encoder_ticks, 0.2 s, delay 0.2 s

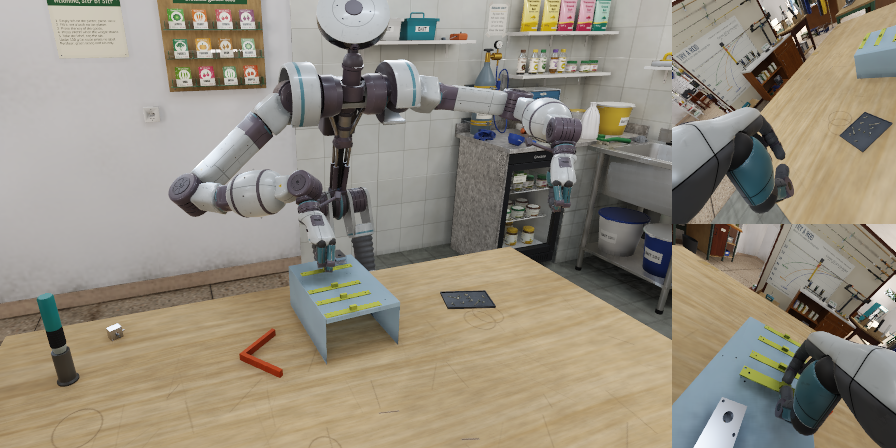R joints 20 53 -25 134 17 -77 54, 537 -264 159, 10 0 -99, 99 -8 10, 0, tips 24 46 132, 27 70 135, 9 56 79. L joints 51 82 -41 110 86 -51 -6, 615 451 275, 0 0 -100, -87 50 0, 1, tips 24 -43 133, 27 -74 135, 9 -54 92. Torso joints 530. Base. Camera 1628 -609 752, -88 31 -37, 33 94 -1
2279,2655,1765,3574,2244,1171,2662,0,24,46,132,27,70,135,9,56,79,2625,2978,1582,3297,3021,1473,1978,1,24,-43,133,27,-74,135,9,-54,92,530,0,0,2048

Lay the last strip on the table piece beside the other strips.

2278,2654,1764,3570,2242,1176,2661,0,26,53,129,28,64,132,9,56,79,2625,2978,1582,3297,3021,1472,1978,1,24,-43,133,26,-74,135,9,-55,93,530,0,0,2048
